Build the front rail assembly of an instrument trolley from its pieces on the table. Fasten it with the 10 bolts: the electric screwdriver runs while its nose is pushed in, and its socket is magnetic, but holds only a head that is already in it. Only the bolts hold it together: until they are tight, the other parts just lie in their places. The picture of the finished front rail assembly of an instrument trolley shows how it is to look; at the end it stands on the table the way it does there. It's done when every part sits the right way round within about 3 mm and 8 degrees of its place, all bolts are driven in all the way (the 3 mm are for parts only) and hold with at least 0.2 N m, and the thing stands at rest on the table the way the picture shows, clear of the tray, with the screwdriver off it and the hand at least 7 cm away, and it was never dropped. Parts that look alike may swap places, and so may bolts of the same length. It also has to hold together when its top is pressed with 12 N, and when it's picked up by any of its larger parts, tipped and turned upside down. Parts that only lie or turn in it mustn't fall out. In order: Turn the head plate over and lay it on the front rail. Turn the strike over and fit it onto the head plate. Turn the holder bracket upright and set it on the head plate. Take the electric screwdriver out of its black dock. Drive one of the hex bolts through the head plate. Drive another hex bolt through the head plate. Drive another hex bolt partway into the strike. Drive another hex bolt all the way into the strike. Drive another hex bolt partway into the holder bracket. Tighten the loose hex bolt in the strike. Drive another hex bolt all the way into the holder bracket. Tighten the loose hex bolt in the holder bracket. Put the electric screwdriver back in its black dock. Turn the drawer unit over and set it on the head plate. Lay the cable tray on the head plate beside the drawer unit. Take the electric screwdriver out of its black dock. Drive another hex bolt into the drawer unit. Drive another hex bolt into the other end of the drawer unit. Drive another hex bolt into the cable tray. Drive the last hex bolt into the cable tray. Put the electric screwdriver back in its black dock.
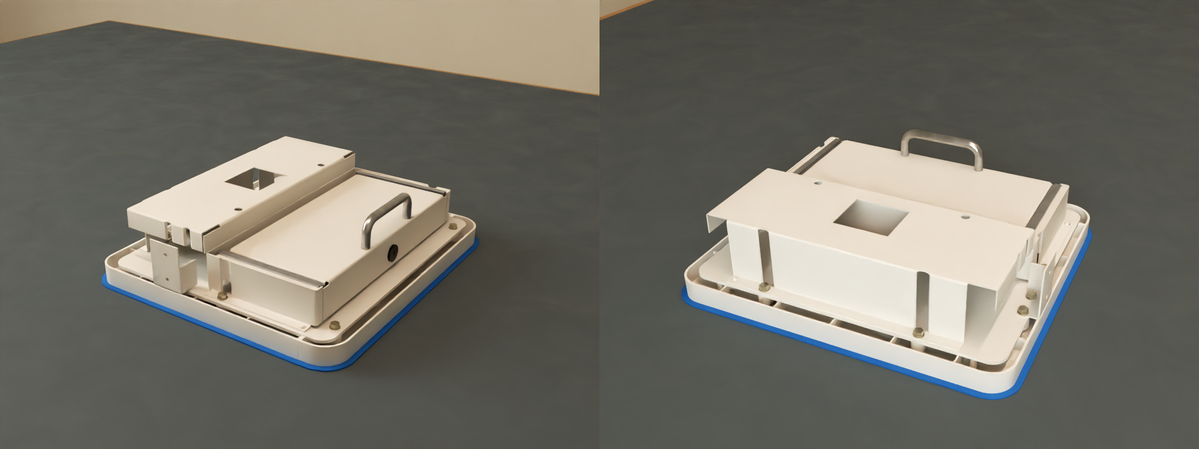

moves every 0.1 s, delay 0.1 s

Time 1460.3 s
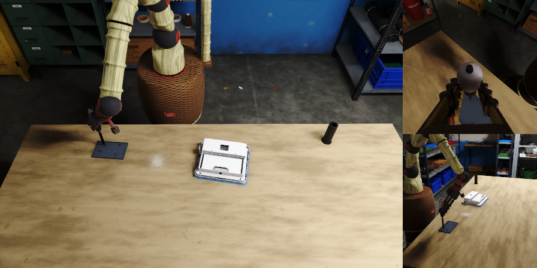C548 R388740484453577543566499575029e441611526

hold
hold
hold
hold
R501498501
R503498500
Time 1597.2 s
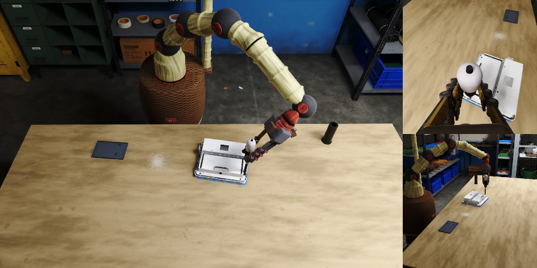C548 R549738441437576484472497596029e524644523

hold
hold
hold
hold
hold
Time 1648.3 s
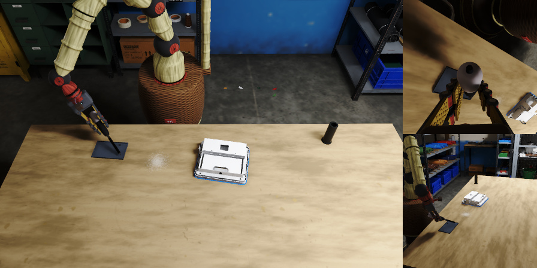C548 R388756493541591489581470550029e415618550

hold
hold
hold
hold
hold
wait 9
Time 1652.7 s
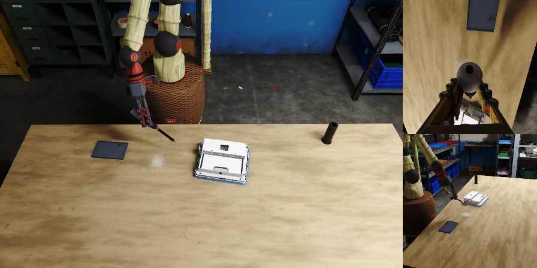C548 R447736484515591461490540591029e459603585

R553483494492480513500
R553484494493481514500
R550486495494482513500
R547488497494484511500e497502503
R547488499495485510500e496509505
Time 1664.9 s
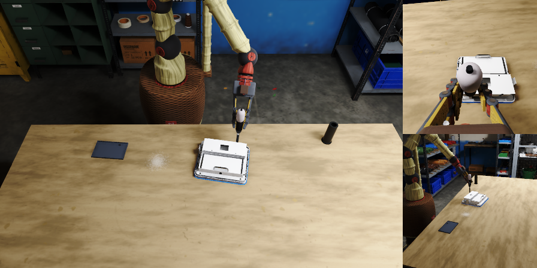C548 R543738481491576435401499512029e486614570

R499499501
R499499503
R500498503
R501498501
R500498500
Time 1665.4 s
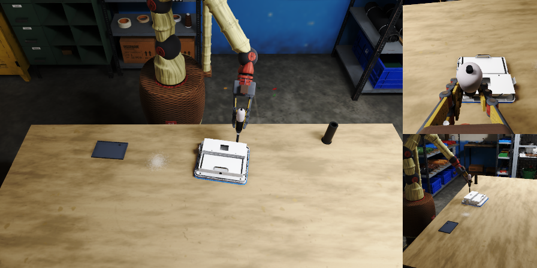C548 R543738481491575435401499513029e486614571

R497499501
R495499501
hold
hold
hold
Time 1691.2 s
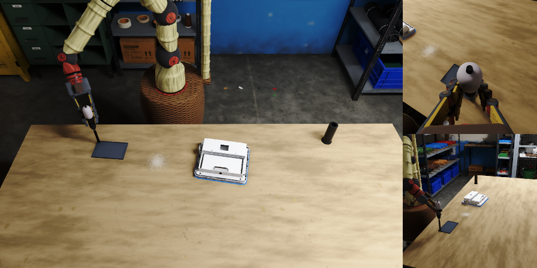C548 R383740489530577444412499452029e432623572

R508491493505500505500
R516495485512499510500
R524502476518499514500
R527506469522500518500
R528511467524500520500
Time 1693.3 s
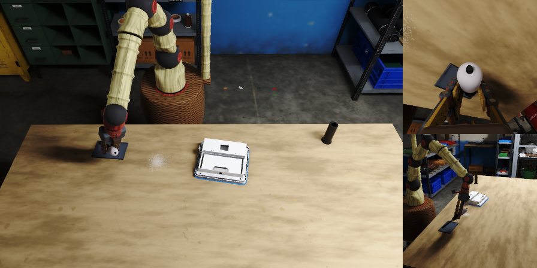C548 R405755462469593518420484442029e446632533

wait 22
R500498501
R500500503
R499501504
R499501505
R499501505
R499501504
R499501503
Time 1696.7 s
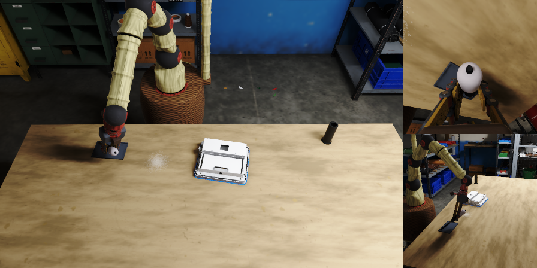C548 R404759464469593518420485442029e446632533

R501501501
R500497501
R500497501
hold
hold
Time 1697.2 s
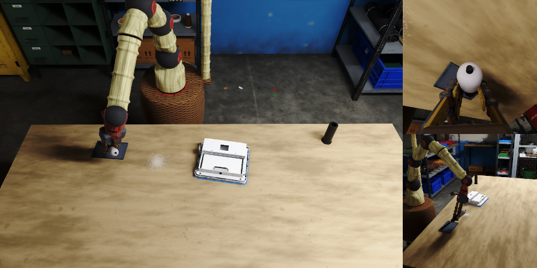C548 R404759464469593518420485442029e446632533

hold
hold
hold
hold
hold
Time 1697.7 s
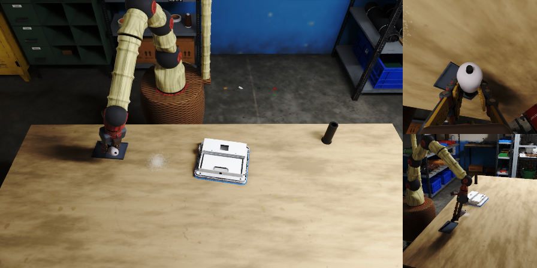C548 R404759464469593519420484442029e446632533

hold
hold
hold
hold
hold
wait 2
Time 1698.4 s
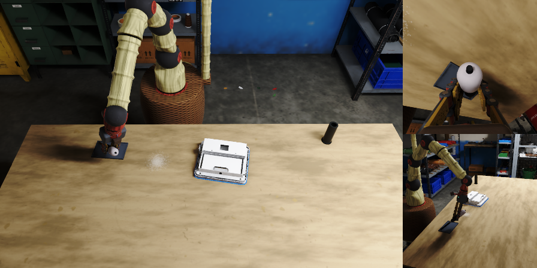C548 R404759464469593518420485442029e446632533

hold
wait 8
R499498502
R498498503
R498498502
R498498500
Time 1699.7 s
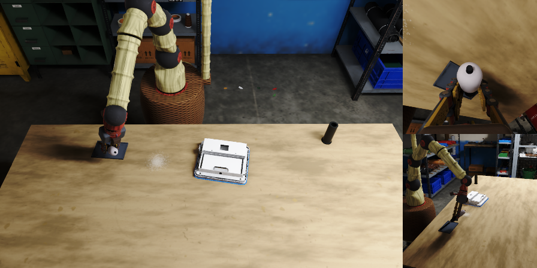C548 R403759465469593518420484442029e446632533

R498498499
hold
R501498502
R502498503
R503498504
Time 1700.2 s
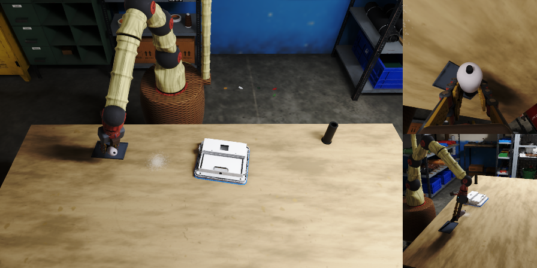C548 R403759465469593519420485443029e445632533

R503498503
R503498503
R502498502500501499500
R500498501
R499498500
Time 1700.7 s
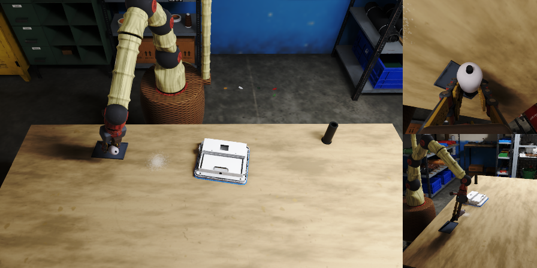C548 R404759465468593518420484442029e446631534

R498499500
R497499499
R497498499
hold
hold
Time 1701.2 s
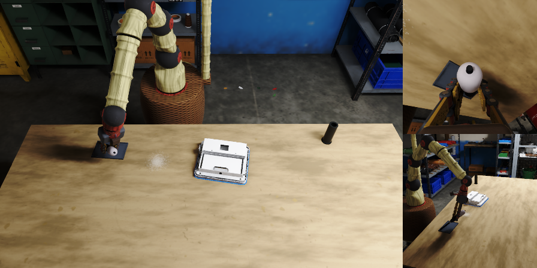C548 R403759465469593519419485443029e445632533

hold
hold
hold
R501498500
R501497498
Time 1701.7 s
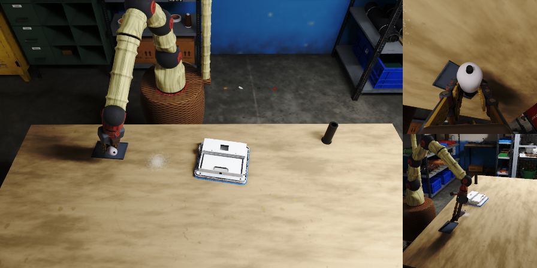C548 R403759464469593519419485443029e445632533

R503495497
R505493496
R505492496
R505491495
R504493497
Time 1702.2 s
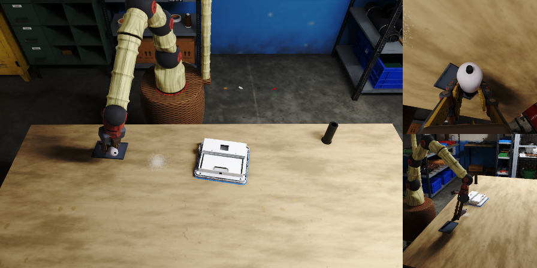C548 R404757462469593518420485442029e446632533

R502496499
hold
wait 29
R501496501
R505489501499500500500
R513481502497501500500
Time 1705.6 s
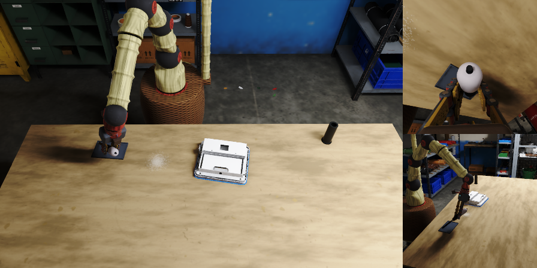C548 R405756461469593518420485443029e446632533

R527478504493504500500
R540480506490506499500
R547481506488506498500
R549481506487507497500
R548481507487507497500
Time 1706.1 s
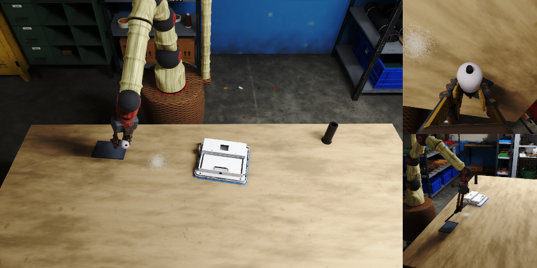C548 R421747463471595507416478451029e453624546

R547481508487507497500
R547482510488507496500
R547483511488507496500
R546483512488507496500
R546483512488507495500
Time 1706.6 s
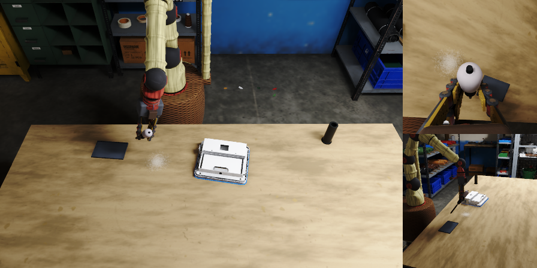C548 R446739468475596487409472468029e460618566

R546483512488506495500
R546484511488506495500
R546484511488506494500
R546484512488507493500
R546485514488507493500
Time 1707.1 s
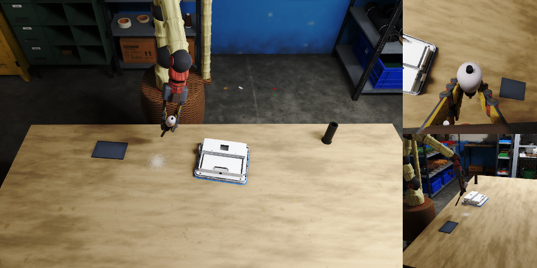C548 R471731474480593468404474486029e461616584

R546486515488506494500
R546486514488505493500
R545487515489505493500
R545489516489506492500
R545490516488506492500
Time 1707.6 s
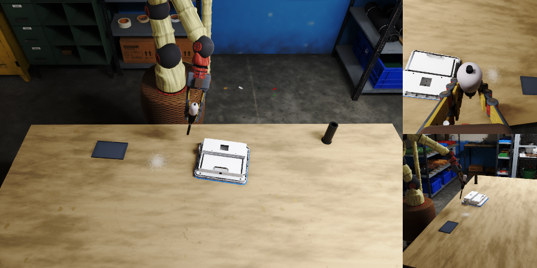C548 R496724481485585450401484502029e456618595

R543494515489505492500
R539499514490504493500
R528511509493503495500
R515521505497501497500
R505524502499500498500
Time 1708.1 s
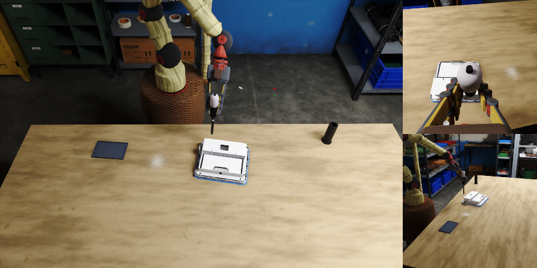C548 R517724488489575435401497514029e455620593

R500520501
R498510501
R499502501
hold
hold
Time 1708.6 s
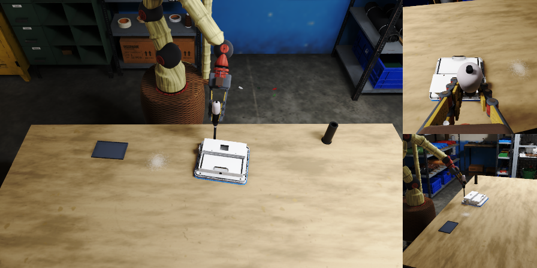C548 R518733488490575435401499514029e459622590

hold
hold
hold
hold
hold
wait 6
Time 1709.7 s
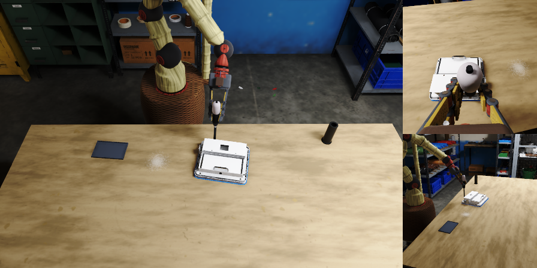C548 R518733488490575435401499514029e459622590

hold
hold
hold
hold
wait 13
R498499499
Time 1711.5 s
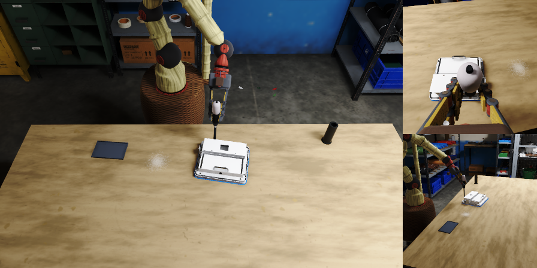C548 R518733488490575435401499514029e459622590

R498501496
R498503495
R498503496
R499502499
hold
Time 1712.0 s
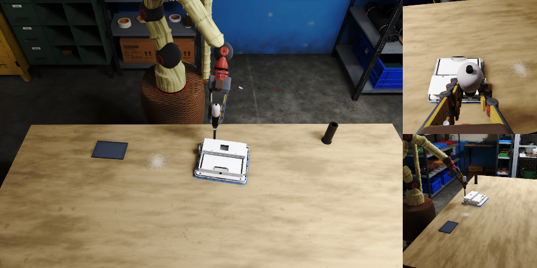C548 R518735485490575435401499514029e461622588

R499498501
hold
hold
hold
hold
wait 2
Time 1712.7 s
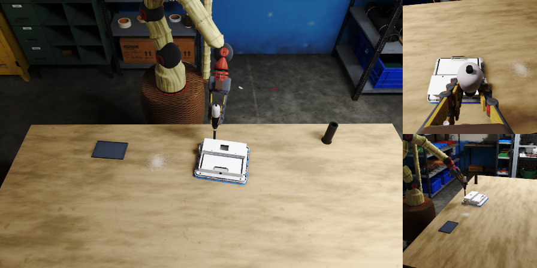C548 R518735485490575435401499513029e461622588

hold
hold
R499498501499500500500
hold
hold
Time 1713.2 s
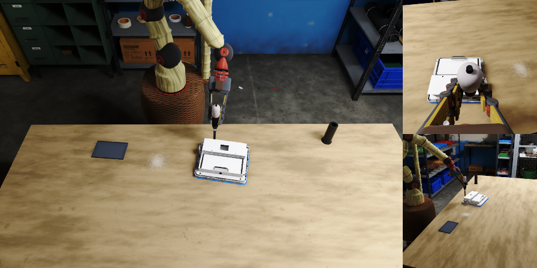C548 R518736485490575435401499513029e461622588

hold
hold
hold
R499497501
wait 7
R499498501
R499499501
R499500501
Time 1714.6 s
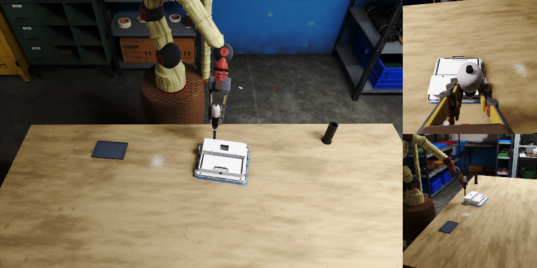C548 R518735485490575435401499513029e461622588

R499501500
R499501500
R499500501
R499500501
R499500501
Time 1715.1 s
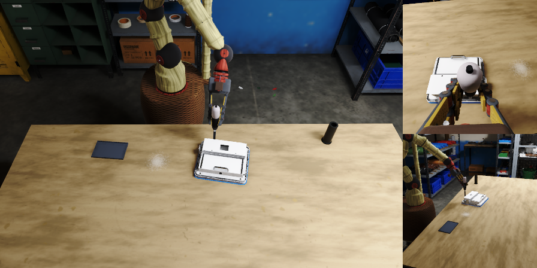C548 R518737485490575435401499514029e462622587

R499500501
R499500501
R499498501
hold
hold
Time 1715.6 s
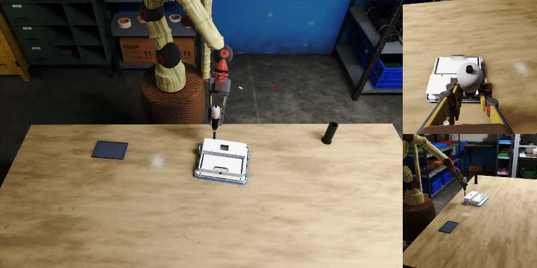C548 R518737485490575435401499513029e462623587

hold
hold
hold
hold
hold
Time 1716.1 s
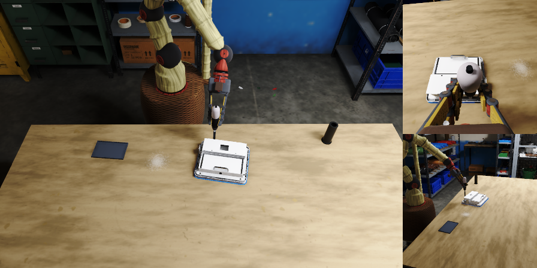C548 R518737485490575435401499513029e462623587

hold
hold
hold
hold
hold
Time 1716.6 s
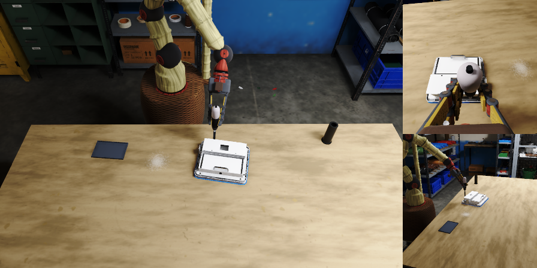C548 R518737485490575435401499513029e462623587

hold
hold
hold
hold
hold
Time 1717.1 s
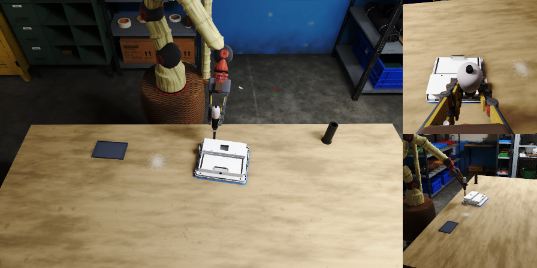C548 R518737485490575435401498513029e462622587

hold
hold
hold
hold
hold
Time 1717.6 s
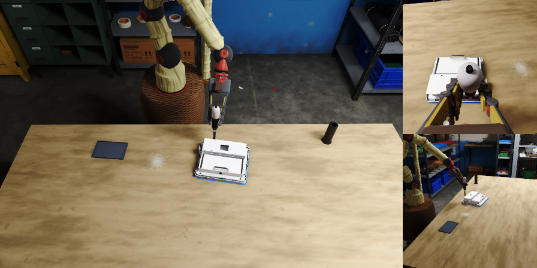C548 R518737485490575435401499513029e462623587

hold
hold
hold
hold
R499498499
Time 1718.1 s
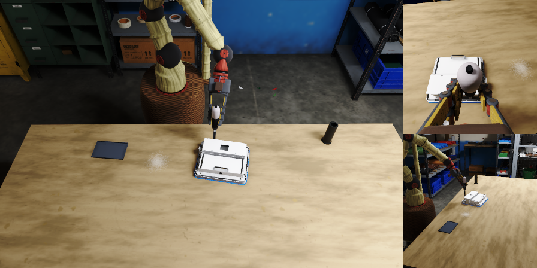C548 R518737485490575435401499513029e462623587

hold
R499499499
hold
R499498501
R500498503
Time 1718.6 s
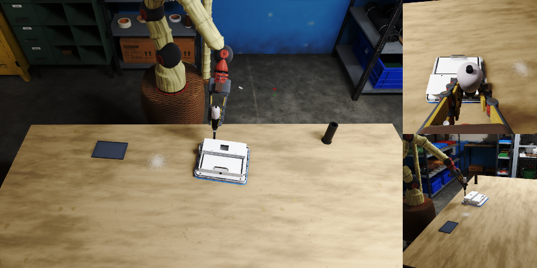C548 R518737485490576435401498513029e462622587

R501498502
R501498500
R499498500
R496499502
hold
